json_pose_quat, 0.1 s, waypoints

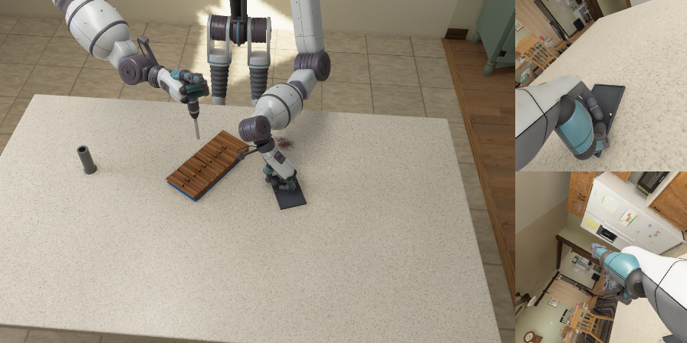R 707 28 511, -23 97 4, 97 23 -4, 0, tips 85 117 98, 32 44 79, 7 42 72. L 667 218 3, -1 0 -100, -41 -91 1, 1, tips 24 -41 133, 27 -69 136, 9 -54 93. Base. Camera 1721 210 1376, -63 -4 -77, -8 100 1
{"right": {"position": [0.707, 0.028, 0.511], "rotation": [0.575, -0.440, -0.533, -0.437], "gripper": 0.000, "thumb": [0.085, 0.117, 0.098], "index": [0.032, 0.044, 0.079], "middle": [0.007, 0.042, 0.072]}, "left": {"position": [0.667, 0.218, 0.003], "rotation": [0.003, 0.978, -0.208, -0.004], "gripper": 0.001, "thumb": [0.024, -0.041, 0.133], "index": [0.027, -0.069, 0.136], "middle": [0.009, -0.054, 0.093]}, "base": [0.000, 0.000, 0.000]}

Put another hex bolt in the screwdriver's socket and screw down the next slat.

{"right": {"position": [0.706, 0.028, 0.510], "rotation": [0.575, -0.437, -0.537, -0.435], "thumb": [0.083, 0.118, 0.098], "index": [0.032, 0.046, 0.076], "middle": [0.007, 0.047, 0.069]}, "left": {"rotation": [0.002, 0.979, -0.203, -0.004], "gripper": 0.000, "thumb": [0.024, -0.051, 0.133], "index": [0.028, -0.066, 0.136], "middle": [0.009, -0.054, 0.092]}}
